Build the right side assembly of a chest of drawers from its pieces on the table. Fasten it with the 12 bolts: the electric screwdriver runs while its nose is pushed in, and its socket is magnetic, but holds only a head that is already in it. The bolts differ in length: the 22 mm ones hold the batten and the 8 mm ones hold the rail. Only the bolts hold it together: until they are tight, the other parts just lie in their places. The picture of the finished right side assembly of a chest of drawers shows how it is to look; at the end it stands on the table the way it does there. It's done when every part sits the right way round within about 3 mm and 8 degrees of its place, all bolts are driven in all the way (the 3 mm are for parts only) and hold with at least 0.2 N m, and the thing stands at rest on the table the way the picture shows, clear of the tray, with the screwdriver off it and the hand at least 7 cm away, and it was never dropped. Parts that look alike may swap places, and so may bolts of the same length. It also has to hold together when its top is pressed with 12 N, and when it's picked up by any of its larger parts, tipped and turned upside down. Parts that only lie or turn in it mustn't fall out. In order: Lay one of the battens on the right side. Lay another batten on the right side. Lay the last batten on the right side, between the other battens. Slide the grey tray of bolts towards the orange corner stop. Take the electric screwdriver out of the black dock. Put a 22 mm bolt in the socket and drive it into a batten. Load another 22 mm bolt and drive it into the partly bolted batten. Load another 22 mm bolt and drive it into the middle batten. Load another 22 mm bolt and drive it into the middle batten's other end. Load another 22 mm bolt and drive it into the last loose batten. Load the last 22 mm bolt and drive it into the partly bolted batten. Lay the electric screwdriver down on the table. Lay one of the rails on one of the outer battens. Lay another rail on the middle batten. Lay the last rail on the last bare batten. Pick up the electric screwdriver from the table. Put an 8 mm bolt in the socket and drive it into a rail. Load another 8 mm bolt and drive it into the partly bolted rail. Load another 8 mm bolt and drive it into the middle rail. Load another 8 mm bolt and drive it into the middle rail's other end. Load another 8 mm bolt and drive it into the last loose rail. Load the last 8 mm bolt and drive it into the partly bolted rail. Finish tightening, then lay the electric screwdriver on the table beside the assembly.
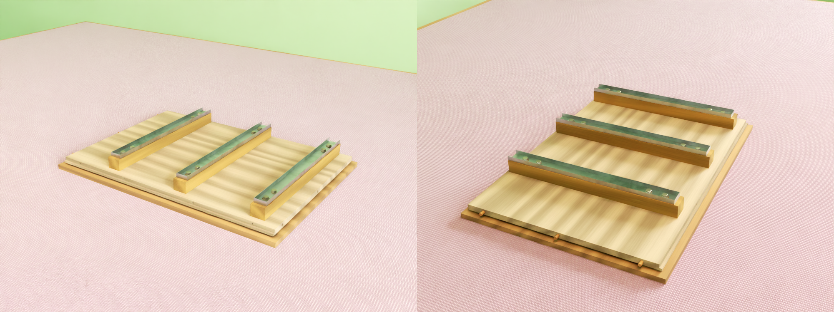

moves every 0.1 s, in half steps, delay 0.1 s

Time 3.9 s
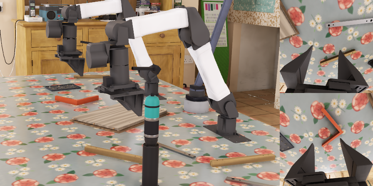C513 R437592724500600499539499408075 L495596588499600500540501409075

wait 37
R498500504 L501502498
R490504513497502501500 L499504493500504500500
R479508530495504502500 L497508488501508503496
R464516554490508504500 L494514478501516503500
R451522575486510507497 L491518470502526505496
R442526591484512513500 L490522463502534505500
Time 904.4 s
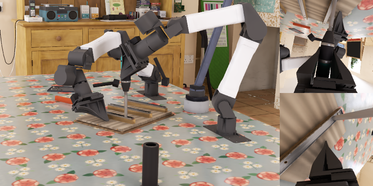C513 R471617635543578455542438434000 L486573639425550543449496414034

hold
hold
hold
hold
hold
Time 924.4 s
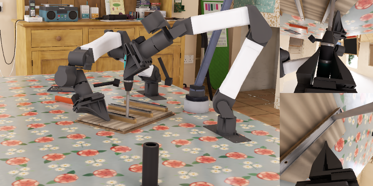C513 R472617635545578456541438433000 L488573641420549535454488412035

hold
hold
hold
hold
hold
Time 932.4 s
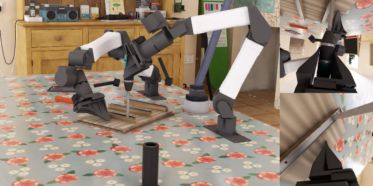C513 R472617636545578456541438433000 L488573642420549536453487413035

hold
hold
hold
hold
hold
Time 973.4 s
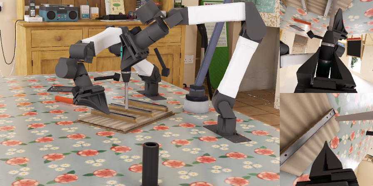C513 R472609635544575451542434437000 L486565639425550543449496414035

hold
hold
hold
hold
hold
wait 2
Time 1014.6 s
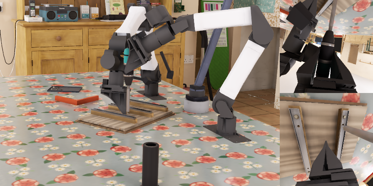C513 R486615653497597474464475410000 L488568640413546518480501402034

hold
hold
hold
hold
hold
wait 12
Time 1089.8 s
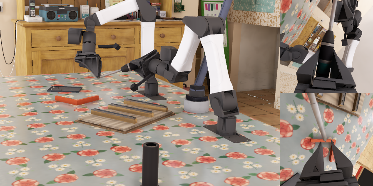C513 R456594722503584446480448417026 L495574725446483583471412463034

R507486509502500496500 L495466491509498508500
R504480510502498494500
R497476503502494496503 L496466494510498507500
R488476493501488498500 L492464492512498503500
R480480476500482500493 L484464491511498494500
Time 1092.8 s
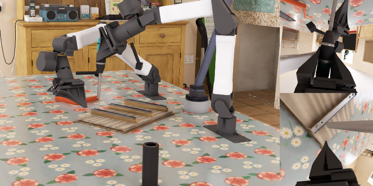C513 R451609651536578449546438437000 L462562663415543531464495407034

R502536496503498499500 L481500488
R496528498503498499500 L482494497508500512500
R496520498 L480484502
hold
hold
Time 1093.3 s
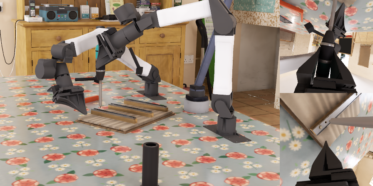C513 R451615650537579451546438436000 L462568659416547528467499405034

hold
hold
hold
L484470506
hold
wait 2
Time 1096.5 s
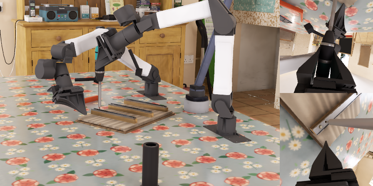C513 R451615650537579451546438436000 L462569659416546529467499405034

hold
hold
hold
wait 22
L486468507
L488470508
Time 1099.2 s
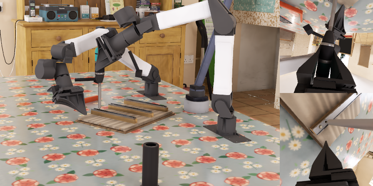C513 R451615650537579451546438436000 L462570658416546529467499406034

L486472507
L484472506
L482470507
L482470507
L483472508
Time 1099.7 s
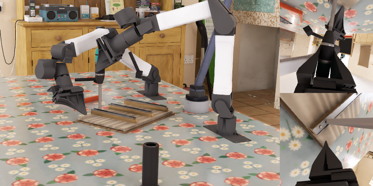C513 R451615650537579451546438436000 L462571658416546529467499406034

L483474508
hold
hold
hold
hold
hold
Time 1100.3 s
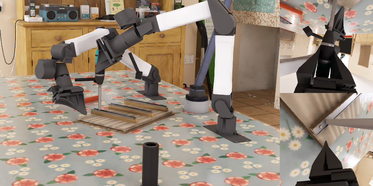C513 R451615650537579451546438436000 L462571659416546529467499406034

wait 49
R501506503 L484470506
R502506501 L484474506
R498510504 L491486505503500508500
R496512505 L498500504501500503500
R492516508503498503500 L504510500499500497500
R492520509507498505500 L508522497499500493500
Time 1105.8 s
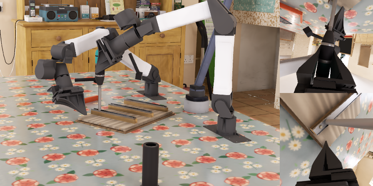C513 R451615650537579451546438436000 L462572659416546529467500406034

R488524512508498508500 L510524496497500492500
R486526513509498508500 L512526497498500490500
R486526513509498510500 L512524497
L510524496
hold
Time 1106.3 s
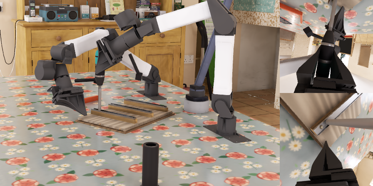C513 R450616650537579452546439436000 L462573659416546529467500406034

hold
R486524512509498510500
hold
L512524497
L513524495
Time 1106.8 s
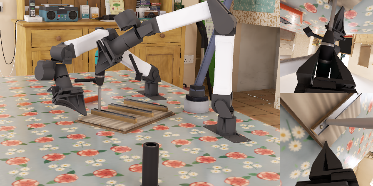C513 R450616650537579451546439436000 L462573659416546529467500406034

hold
hold
hold
hold
L512524497
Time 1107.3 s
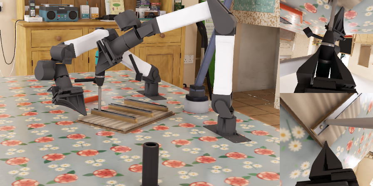C513 R450616650537579451546439436000 L462573658416546529467500406034

hold
hold
L512524498
hold
hold
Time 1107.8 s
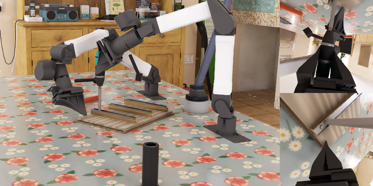C513 R450616650537579451546439436000 L462573658416546529467500406034

hold
L512524497
hold
hold
hold
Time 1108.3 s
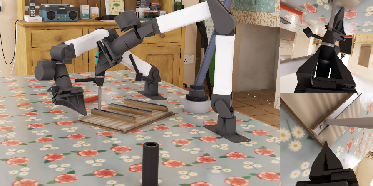C513 R450616650537579451546439436000 L462573659416546529467500406034

hold
L512526497
hold
hold
hold
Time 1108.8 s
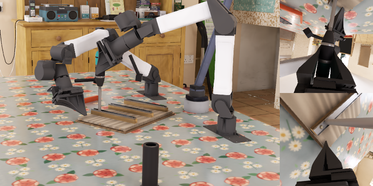C513 R450616650537579451546439436000 L462574659416546529467500406034

hold
L512524497
hold
L512526498
hold
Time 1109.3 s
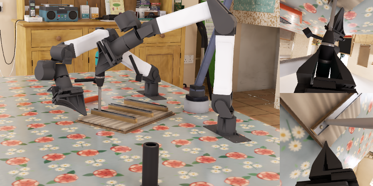C513 R450616650537579451546439436000 L462574658416546529468500405034

hold
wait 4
L512528497
L514530497496502490500
L514532497
hold
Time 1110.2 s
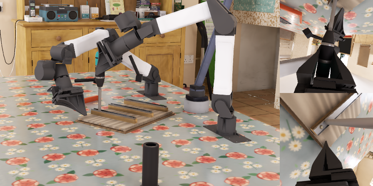C513 R450616650537579451546439436000 L462574658416546529468500405034

L517532496495502487500
L517532496
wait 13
L518528494
L512516497497502492500
L502490501499502502500
L491468505503502512500
L485450505505502519500
L482440506506502522500
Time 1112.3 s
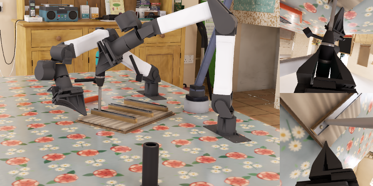C513 R450616650537579451546439436000 L462573658415545529468500405034

L482436507
L485438509
L488442508
L492456508
hold
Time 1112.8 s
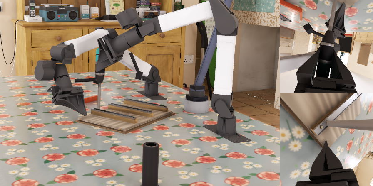C513 R450616650537579451546439436000 L462569658414542529468500405034

hold
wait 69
R488522512 L487468505503502512500
R492514508506498507500 L490476504502502510500
R497502503501498503500 L492482503501502507500
R496490500497498503500 L490472509502502510500
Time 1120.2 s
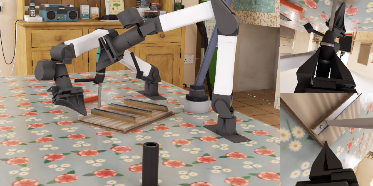C513 R450616650538579451546439436000 L463569658414542529468500405034

R496478500494498504500 L486456513503504512500
R489466515494496508500 L477440527500508520500
R480454533494494515500 L470434544498514530500
R466456559496488520500 L471450564491524535500
R456466588498480525500 L471468579485530541500
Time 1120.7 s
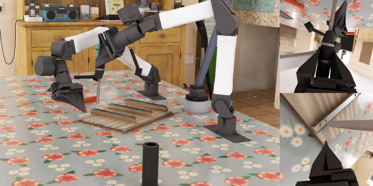C513 R449611652535578449548438438000 L462566662414540532465498407034

R449480611501472529500 L471474590482534547500
R448490628505466530500 L475474594482536553500
R448494639506462531500 L480468598482536558500
R448496647507460529500 L486460600484536563500
R448498652509460530500 L491452603485536565500
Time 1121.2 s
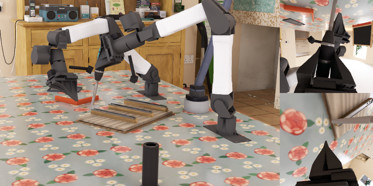C513 R439607671529583453564446445000 L462571677416532545448480417034

R450500653512460529500 L497446603487536566500
R451502651515462530500 L504442604488534569500
R447504649518464529500 L513442603490534570500
R447504649521464528500 L521444600492532570500
R447502649521464526500 L528442597494530571500
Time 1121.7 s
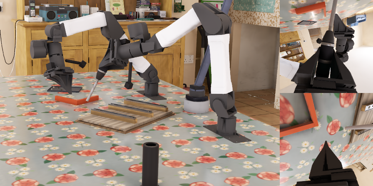C513 R430607698523590464580461454000 L465573695422518560439457434034

R454498650523464523500 L541438593497528573500
R460494650524464521500 L551436589499528574500
R464494652523462518500 L563432581500526576500
R465498655523460518514 L570426575502526577500
R457504651522458520507 L578422566507524577500
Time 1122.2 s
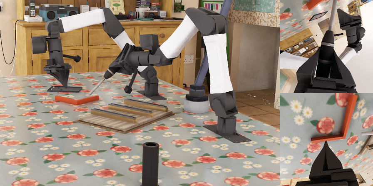C513 R423607725516596478590476464002 L476576712432504573442435450034

R448510647519456521496 L585416556508522577500
R437516643518456525500 L590416549511520576500
R432522640517454527503 L590418543514516575500
R436524631518454525500 L574422529515510567500
R439526622516456524500 L553430514513502556500
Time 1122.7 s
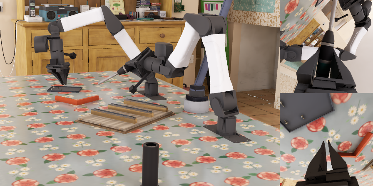C513 R416610751510599491597488480010 L492575723446489583458418461034

R450528598516462520500 L526442500511496540500
R460532574513470516500 L505458493508490527500
R472530547 L493466491506490518500
R480526526505486509504 L489470491505490513500
hold
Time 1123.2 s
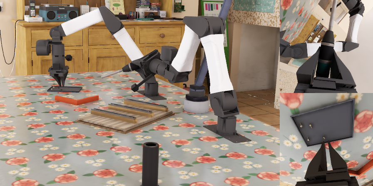C513 R411616767504600499600496496010 L497574725448483584469413463034

R487508505502494505497
R490502504
hold
R496500505502498501507
hold
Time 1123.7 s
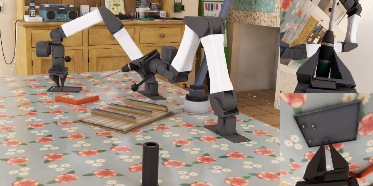C513 R409618768502600499600498498014 L496574725447483583470412463034

hold
hold
R498500504502498501500
hold
hold
hold
hold
hold
L500468496
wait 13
R498502504
R498504504
R499510502
R499514502
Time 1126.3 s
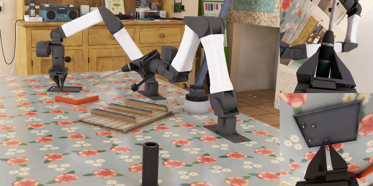C513 R410618768502600499600498499011 L496574725447483583470412463034

R499516502
R497514503
hold
hold
hold
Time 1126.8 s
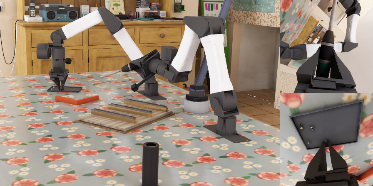C513 R410620768502600499600498499011 L496574725447483583470412463034

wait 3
R498502504
hold
R499498502
R497496501
hold
R499496502502498501497
R501498503503498499509
R501500503503500499497
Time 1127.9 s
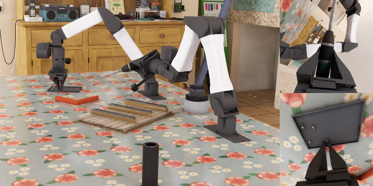C513 R409620768501600499600499499007 L496574725447483583470412463034

hold
R501500503503500499497
hold
hold
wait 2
R503500503503500499509
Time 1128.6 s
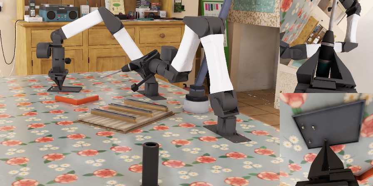C513 R409620768501600499600499499001 L496574725447483583470412463034

hold
hold
hold
hold
R501500503
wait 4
R503498503503500499492
R501492503500500500500
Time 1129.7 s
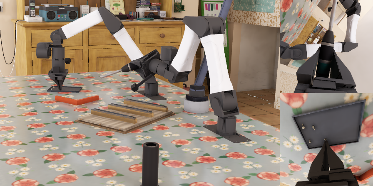C513 R409620768501600499600499499002 L496574725447483583470412463034

R502482501
R502470494499504502500
R508460486497508501500
R519458476498518499500
R533462468496530498500
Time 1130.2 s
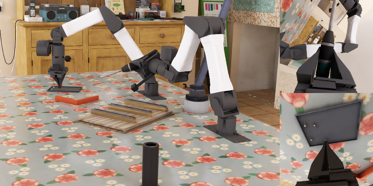C513 R409616767500600499600500498001 L496574725447483583470412463034

R542468462496540498500
R548472458496550500500
R549478456493558501500
R551480452493562501500
R551482452492564503500
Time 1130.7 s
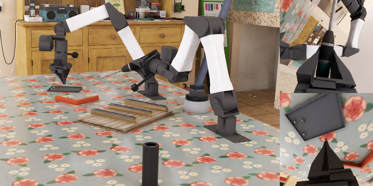C513 R416611760499600498597500477001 L496574725447483583470412463034

R549482451492564503500
R545482450492564503500
R542482446490564502500
R542482446490564502500
R544482447490564502500
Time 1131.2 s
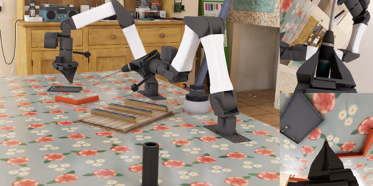C513 R424607752497600495585500447001 L496574725447483583470412463034

R547482446489564500500
R547482446489564500500
R546484443489564500500
R544486443489564500500
R542488442488564497500
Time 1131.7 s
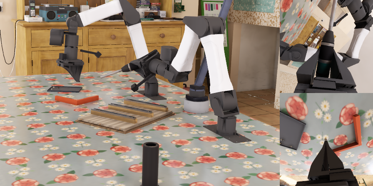C513 R433604743495600492563497422001 L496574725447483583470412463034

R540490441488564497500
R540490441488564497500
R542490442486564496500
R542490442486564496500
R542490442486564496500
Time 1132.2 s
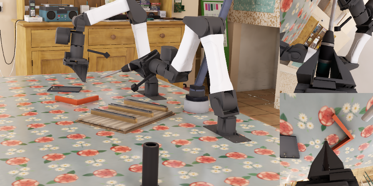C513 R441603734493599489533492406001 L496574725447483583470412463034

R542486442487562495500
R541482446487560495500
R538478456489554495500
R539476469492544494500
R533478479493532495500
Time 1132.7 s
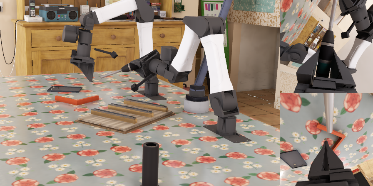C513 R449600725492599485503485401001 L496574725447483583470412463034

R527480488496522494500
R521486492
hold
hold
hold
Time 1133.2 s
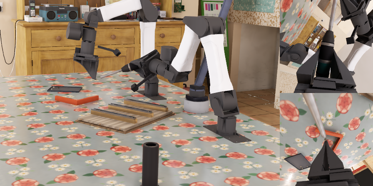C513 R453597723491598485492484402001 L496574725447483583470412463034

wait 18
R508496497
R514496497
R521496496
R527496498
R524494499
